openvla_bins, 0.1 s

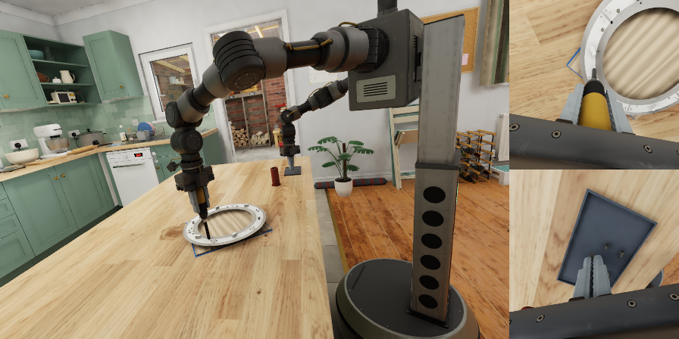R 215 -15 1426, 13 97 21, 90 -20 39, 2. L -167 116 774, 15 95 27, 63 -31 71, 30. Base. Camera 440, -15 -95 -28

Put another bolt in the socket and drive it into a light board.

127 128 127 118 95 131 0 128 128 128 128 128 128 3 128 128 128
